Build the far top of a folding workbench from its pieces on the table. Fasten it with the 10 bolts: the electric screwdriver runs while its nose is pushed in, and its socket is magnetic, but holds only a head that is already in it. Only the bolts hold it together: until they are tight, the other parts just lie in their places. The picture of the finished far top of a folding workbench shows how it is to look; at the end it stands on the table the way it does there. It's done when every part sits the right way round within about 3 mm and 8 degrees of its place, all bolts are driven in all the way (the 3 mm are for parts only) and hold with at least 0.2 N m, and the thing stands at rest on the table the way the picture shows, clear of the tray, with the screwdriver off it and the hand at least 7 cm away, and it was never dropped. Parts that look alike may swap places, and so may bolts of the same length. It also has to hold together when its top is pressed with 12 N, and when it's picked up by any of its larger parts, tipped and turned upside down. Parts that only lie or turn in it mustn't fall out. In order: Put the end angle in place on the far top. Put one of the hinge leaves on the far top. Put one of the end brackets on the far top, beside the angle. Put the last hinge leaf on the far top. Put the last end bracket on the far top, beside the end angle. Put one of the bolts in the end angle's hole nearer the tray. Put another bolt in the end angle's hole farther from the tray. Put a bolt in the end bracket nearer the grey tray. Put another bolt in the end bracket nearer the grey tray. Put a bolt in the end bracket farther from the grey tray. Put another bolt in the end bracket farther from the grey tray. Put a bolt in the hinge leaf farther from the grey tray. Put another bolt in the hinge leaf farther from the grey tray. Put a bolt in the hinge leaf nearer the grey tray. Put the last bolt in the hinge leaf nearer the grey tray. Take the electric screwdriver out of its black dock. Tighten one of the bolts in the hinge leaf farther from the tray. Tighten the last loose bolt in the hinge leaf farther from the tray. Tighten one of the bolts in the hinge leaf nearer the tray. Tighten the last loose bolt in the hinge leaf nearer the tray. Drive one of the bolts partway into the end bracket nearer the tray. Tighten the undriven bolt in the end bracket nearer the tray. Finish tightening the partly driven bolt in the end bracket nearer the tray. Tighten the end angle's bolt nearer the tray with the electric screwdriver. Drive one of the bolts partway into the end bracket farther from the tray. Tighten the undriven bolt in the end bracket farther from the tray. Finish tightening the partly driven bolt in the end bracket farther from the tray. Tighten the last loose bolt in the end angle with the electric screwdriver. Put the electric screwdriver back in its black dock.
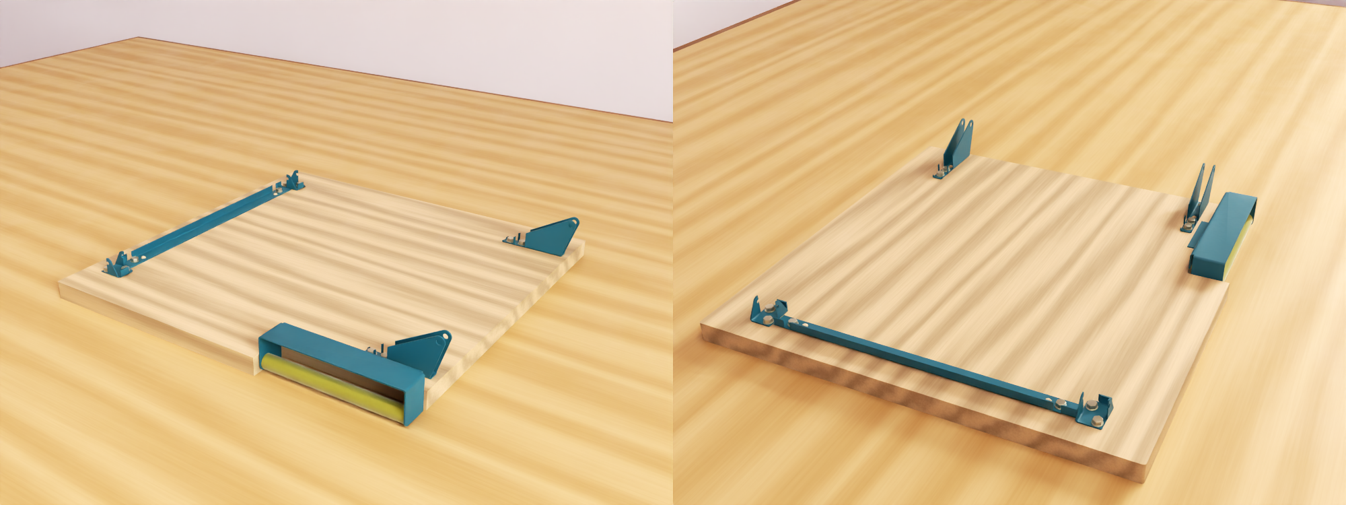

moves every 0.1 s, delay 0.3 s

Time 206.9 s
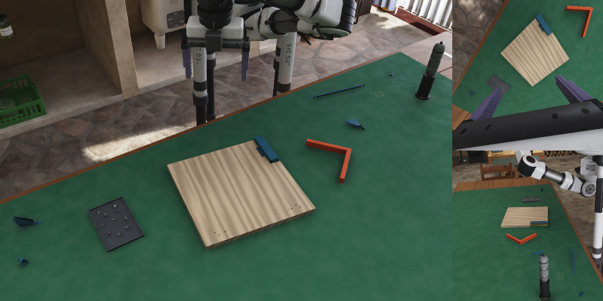C542 R495634456501600500600499493110e564617496

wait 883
B500499502
B499497508
B497493517
B495488527
B493484537
B492480546
B491477554
B490473561
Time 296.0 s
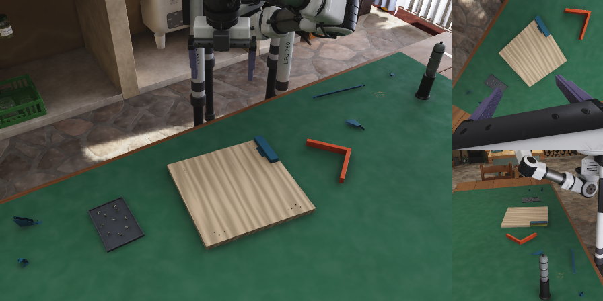C542 R500634456501600500600499497110e567617499

B490471567
B489468573
B488466577
B487465581
B488464583
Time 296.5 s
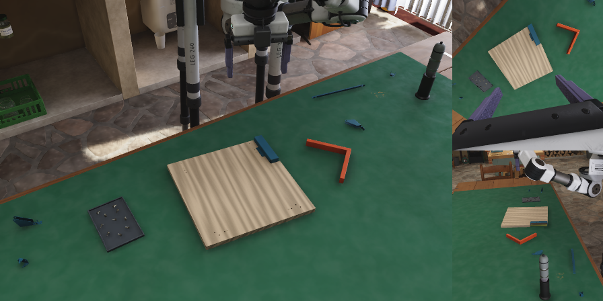C542 R520634461501600500599499517110e578617516

B488463584
B488463584
B487464584
B487465582
B488466578
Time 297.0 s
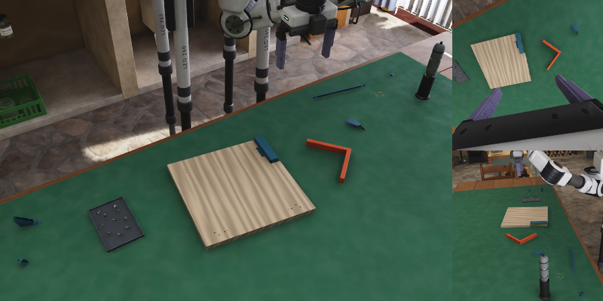C542 R548634474500600500590499544110e587617543

B489468573
B490470568
B490473562
B491477555
B492480547
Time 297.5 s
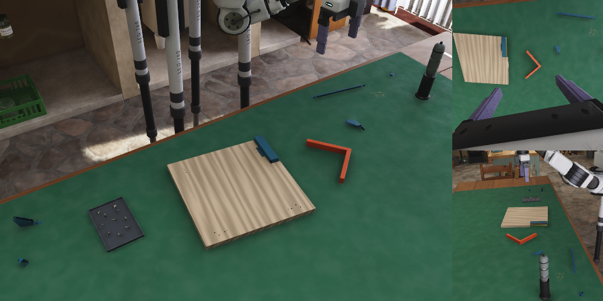C542 R570634494500600500574499567110e588617572

B494484538
B495488529
B497492519
B498496510
hold
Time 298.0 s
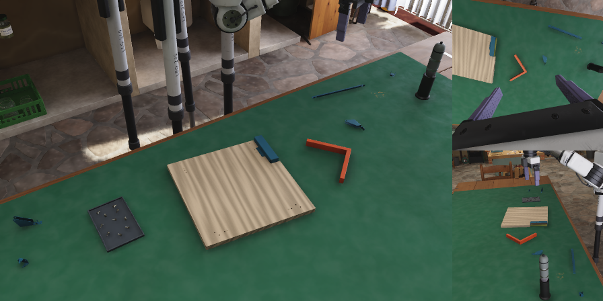C542 R581634511500600500560499580110e584617591

hold
hold
hold
hold
hold
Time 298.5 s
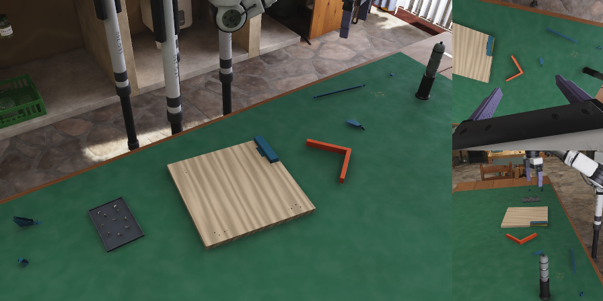C542 R583634514500600501557499582110e583617594

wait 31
R500502501500499500460
R501506504500498500460e498498508
R503513509500495500460e495495518
R504521514500492500500e494498525
R505529519500489500460
R507536523500487500460
R508540526500485500460
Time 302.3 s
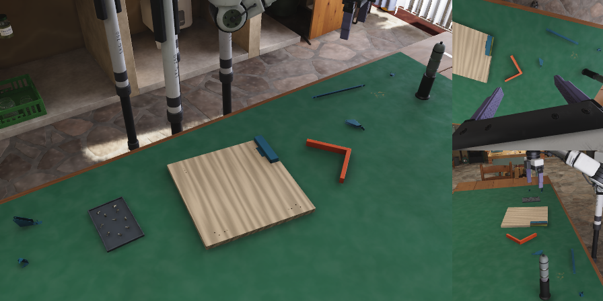C542 R583637516500600501554499584098e583616597

R507542528500484500462
R507542529500484500500
R507543529500484500500e492518535
R507543528500484500500
R507543528500484500500
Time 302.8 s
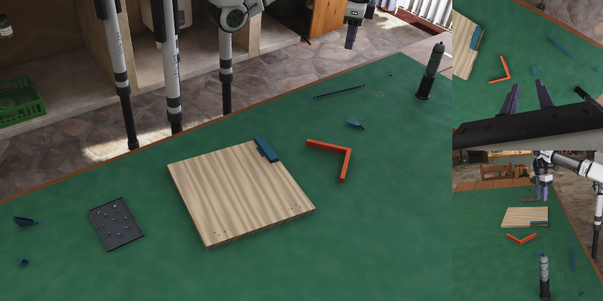C542 R586655528501600501533499594026e581624613

R507543528500484501500
R507542528500484500500
R508542528500484500500
R508541528500485500500
R508541528500485500500
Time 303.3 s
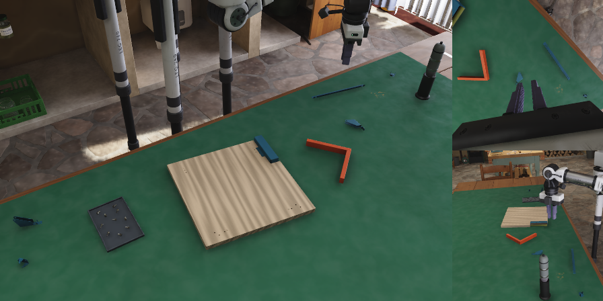C542 R590677542500600501505499600016e577634630

R507541528500485500500
R507540527500486500500
R507538526500488500500
R505534522500491500500
R504529518500495500500
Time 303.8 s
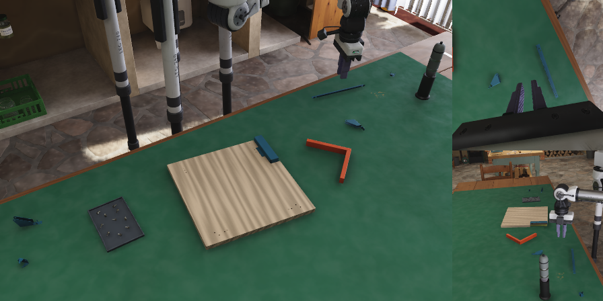C542 R594698557500600501478499598016e569644643

R503522513
R503514509
R501508505
hold
hold
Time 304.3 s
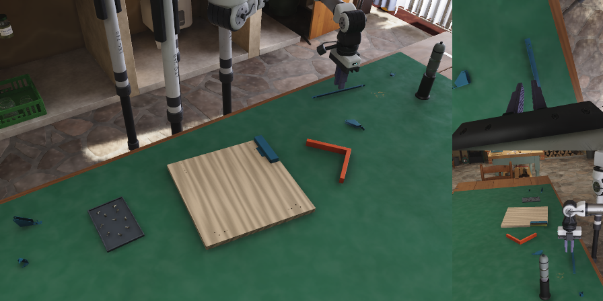C542 R597714567500600500465499594016e563652650

hold
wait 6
R500500500500499500500
hold
hold
hold
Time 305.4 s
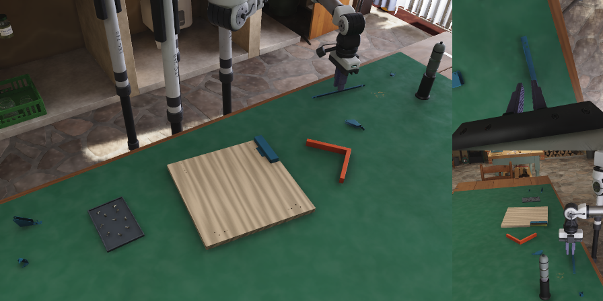C542 R597716568500600500465499594016e562653651

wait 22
R500501502
R499504503
R498507504500499500500
R497509505
R498510505500499500500
R499511503
R500509501
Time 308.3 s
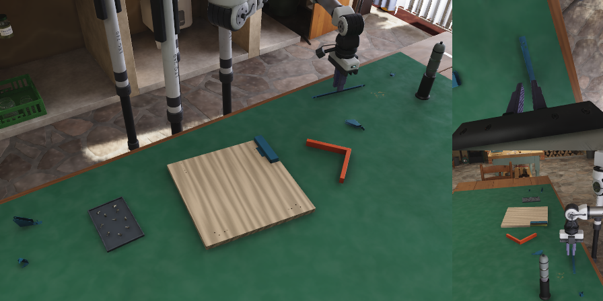C542 R596718569500600500464499593016e561654652

R500506500
R500503500
hold
hold
hold
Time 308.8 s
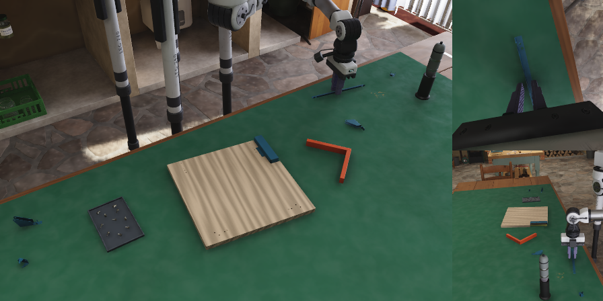C542 R596722570500600501463499593016e560656653

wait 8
R500500500500499500495
hold
R500500500500500500495
hold
hold
hold
R500500500500500500497
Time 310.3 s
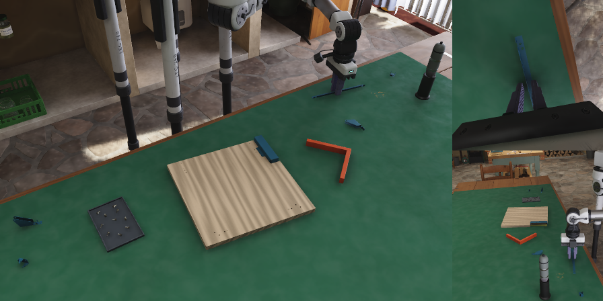C542 R596723570500600500463499593016e560656653

hold
R500500500500500500497
R500500500500500500504
hold
R500500500500500500497
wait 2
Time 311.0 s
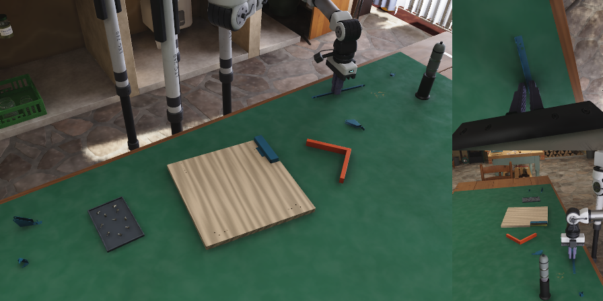C542 R596723570500600501463499593005e560656653

hold
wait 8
R500499500
R500497499
R499491497
R497484494
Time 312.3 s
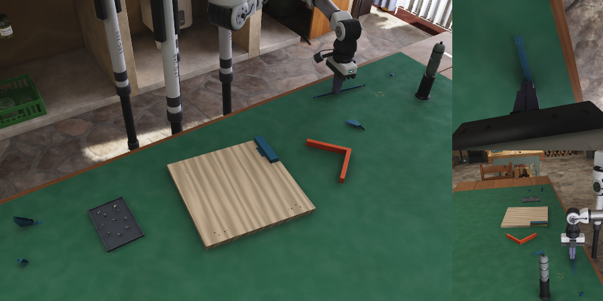C542 R596723570500600501463499593000e560656653

R493477488
R490473482
R486475473
R482480466
R478488461
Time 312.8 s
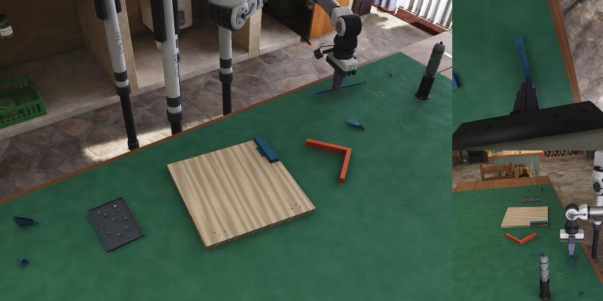C542 R595717568500600501463499593000e562653652

R476495457
R476499455500500500500e529500462
R476500454
R476500454
R476499453
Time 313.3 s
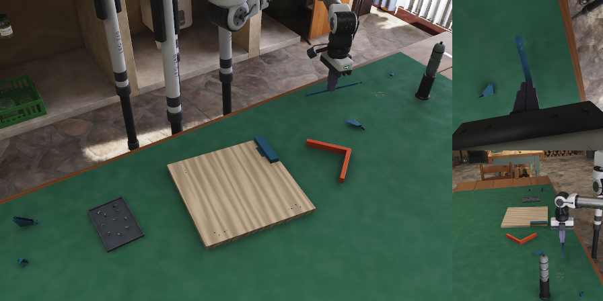C542 R585708551500600501463499593000e572648640

R476500453
R476500453
R476500454
R475500454
R475500454e510502445
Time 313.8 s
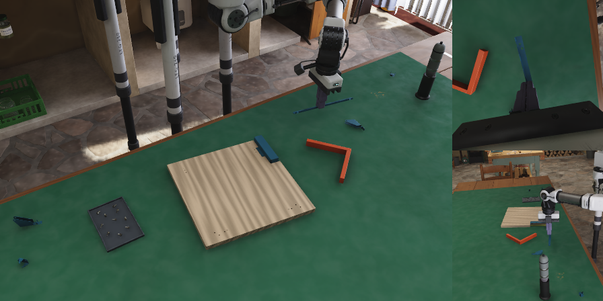C542 R573708527500600501463499593000e586647616

R476499454
R476499454
R475500454
R475500454
R475499455
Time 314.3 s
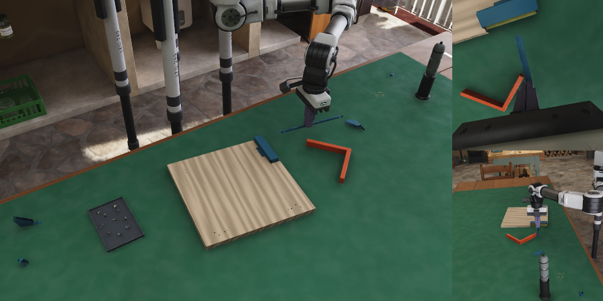C542 R560708504500600501463499593000e592646588

R476499455499499500500
R476499455
R475500454
R475500454
R475500454
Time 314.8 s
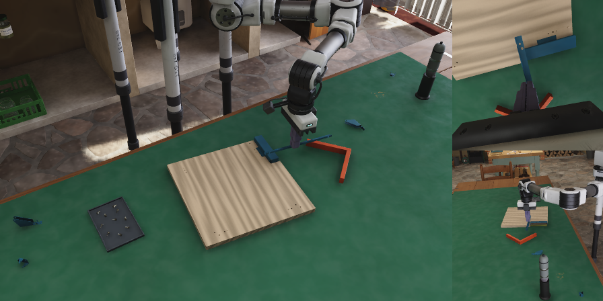C542 R548708480500600501463499593000e589646560

R475500455
R475500454
R476500453e469506458
R477501453
R477502455
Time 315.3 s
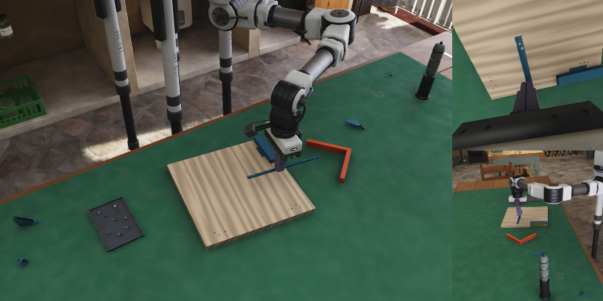C542 R535708457500600501462499593000e578646536

R479503458
R481509463
R486514471
R489517478
R493516485
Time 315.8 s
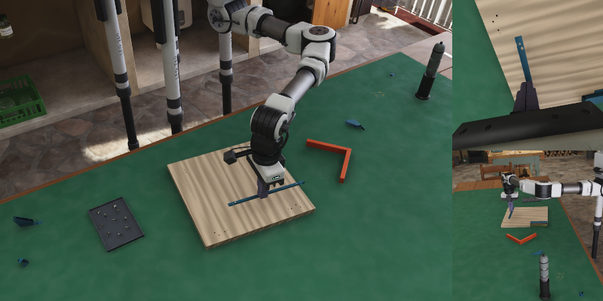C542 R522709434500600501462499593000e561649516

R496513491
R499507496
hold
hold
hold
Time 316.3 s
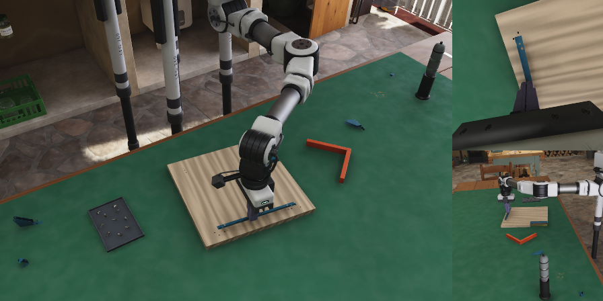C542 R517716424500600501462499593000e550653508

hold
R500500500
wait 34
R502501500500499500500
R503502501500498500500
R504504501
R503504501500499500500
R502504500
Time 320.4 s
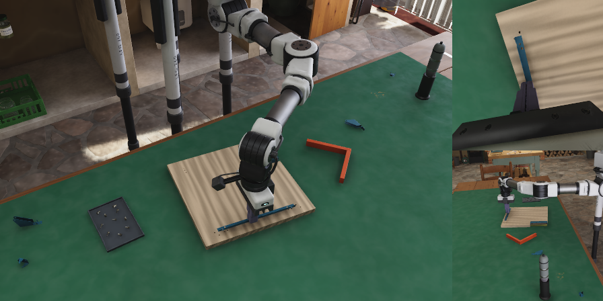C542 R517717424500600500461500592000e550654508

hold
R500501500
hold
hold
hold
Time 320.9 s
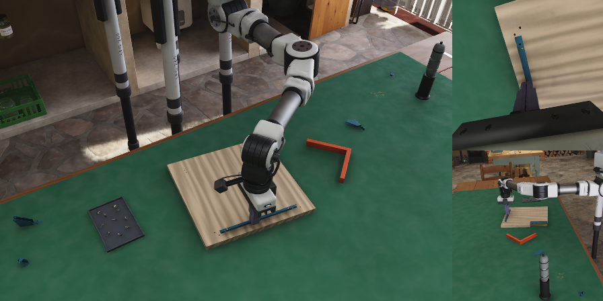C542 R518718424500600500460500592000e551654508

hold
hold
hold
hold
hold
hold
hold
R500501500
R500502500
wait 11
R500500500500500500509
hold
hold
hold
hold
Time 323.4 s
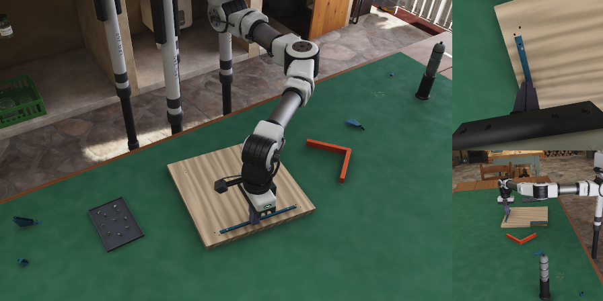C542 R518719424500600500460500592000e551655508

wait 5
R500495500
R500484500
R500480500
R500487500
hold
hold
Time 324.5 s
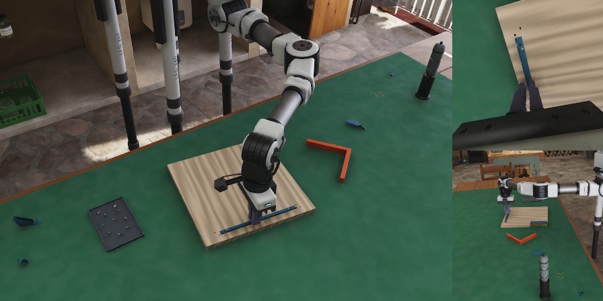C542 R518716424500600500460500592009e551653508

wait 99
R500500500500500500540
R502498502501499500540
R504494505501499500540
R510491512501499499540
R516489520502498498540
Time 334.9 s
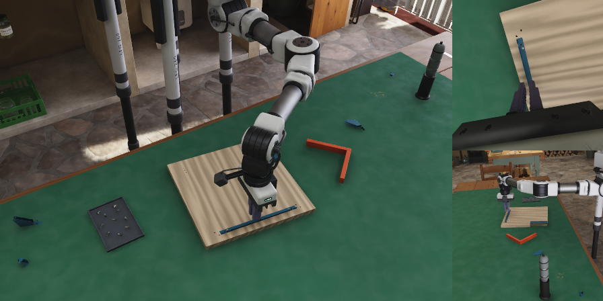C542 R518713424500600500460500592009e551652508

R523491529503496497540
R529493535504495496537
R533497540505494496500
R534499542506494496500
R534500543507493495500
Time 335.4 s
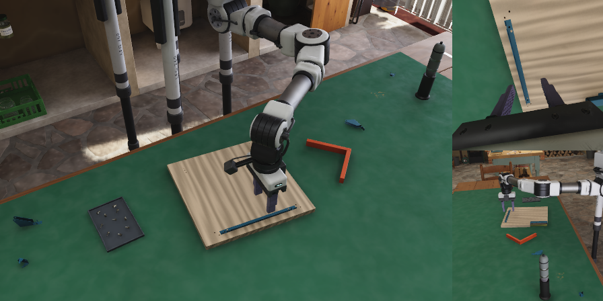C542 R526709433503600504456498590061e558648513

R534500543507493494500
R534500543506493494500
R534499543505494495500
R534499544506494495500
R534500544506493494500
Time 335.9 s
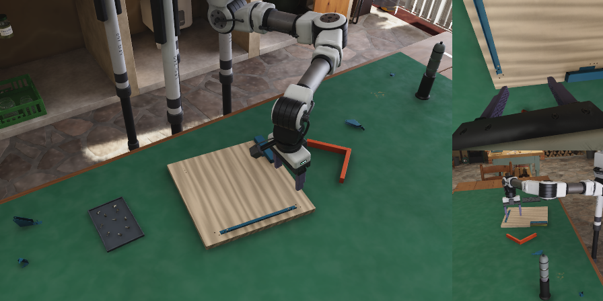C542 R543708455511598514446494584080e571644528

R535500544506493493500
R535499544505494494500
R535499543505494494500
R534499543505494493500
R534499543505494493500
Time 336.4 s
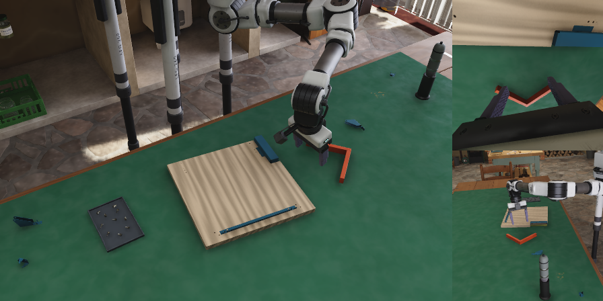C542 R561708477519595524436493576080e581639544

R534498544505494493500e508493534
R534499544505493493500
R535499543505494493500
R533501541504494494500
R530505538503495494500
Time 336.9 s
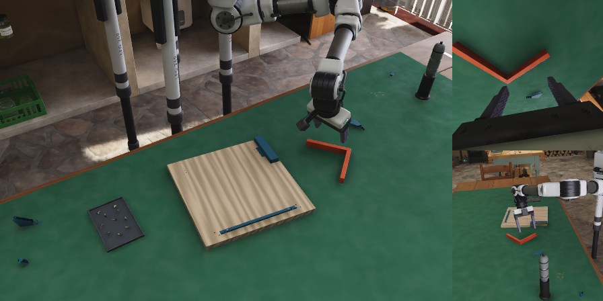C542 R579707499527590534427496569080e587635562

R525510531503496496500
R520512523502498497500
R513513515501499498500
R507511509
R503507504
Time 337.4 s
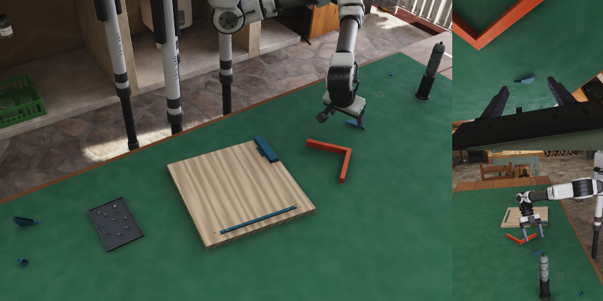C542 R594710518532585542421499562080e589632577

R501503502
hold
hold
hold
hold
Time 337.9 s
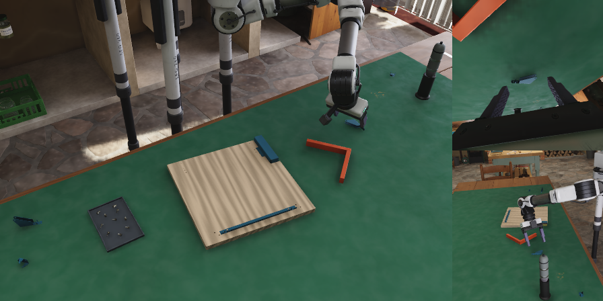C542 R597714521533584542421500561080e589633580

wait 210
R502500501
R505500502
R508500503
R510500504
R510500504
R509500504
R506500503
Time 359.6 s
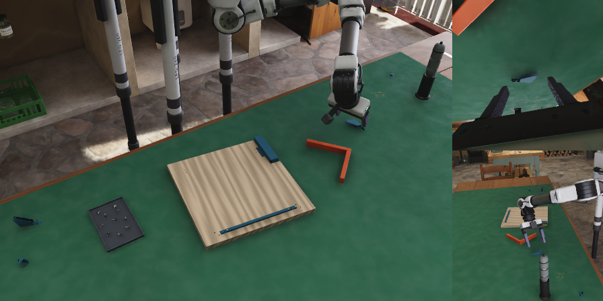C542 R599714522533584542421500561080e589633581

hold
hold
hold
hold
hold
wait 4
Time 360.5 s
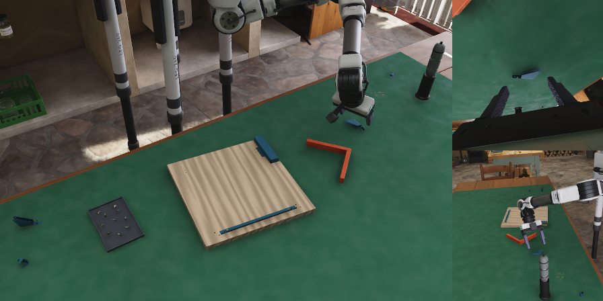C542 R602714523533584542421500561080e589633583

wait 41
R500501500
R501504500
R502507501500499500500
R503511503
R503513504500499500500
R503512504500499500500
R503510503
R502508502
